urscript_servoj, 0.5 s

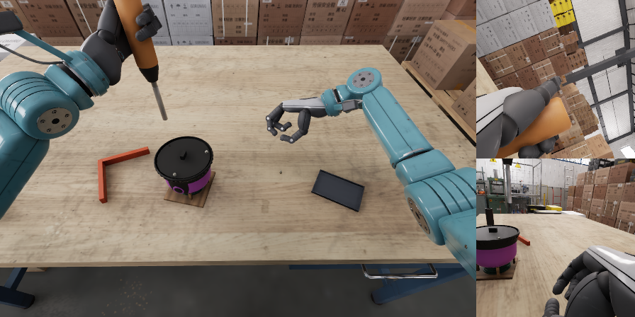R joints 67 16 -28 49 87 -83 -29, 604 -98 82, -42 47 -78, 64 76 12, 1, tips 18 35 106, 18 59 108, 6 44 74. L joints 48 39 -27 119 43 -23 123, 576 104 380, 19 -92 35, -98 -15 12, 0, tips 65 -96 78, 20 -28 80, 4 -26 67. Torso joints 212. Base. Head 0 50. Camera 186 0 501, 64 0 -77, 0 -100 0
servoj([1.1670, 0.2719, -0.4883, 0.8628, 1.5142, -1.4514, -0.5046]) # right
rq_move(251) # right
set_thumb([0.018, 0.035, 0.106]) # right
set_index([0.018, 0.059, 0.108]) # right
set_middle([0.006, 0.044, 0.074]) # right
servoj([0.8308, 0.6817, -0.4631, 2.0856, 0.7505, -0.4057, 2.1422]) # left
rq_move(255) # left
set_thumb([0.065, -0.096, 0.078]) # left
set_index([0.020, -0.028, 0.080]) # left
set_middle([0.004, -0.026, 0.067]) # left
set_torso([0.212])
set_base([0.000, 0.000, 0.0000])
set_head([0.0010, 0.8714])

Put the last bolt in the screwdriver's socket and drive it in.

servoj([1.1434, 0.3092, -0.5855, 0.9849, 1.4226, -1.4963, -0.7064]) # right
rq_move(252) # right
set_thumb([0.018, 0.035, 0.107]) # right
servoj([0.8367, 0.6861, -0.4624, 2.0926, 0.7533, -0.4228, 2.1468]) # left
set_thumb([0.065, -0.096, 0.079]) # left
set_index([0.021, -0.029, 0.069]) # left
set_middle([0.005, -0.031, 0.060]) # left
set_base([0.000, 0.000, 0.0001])
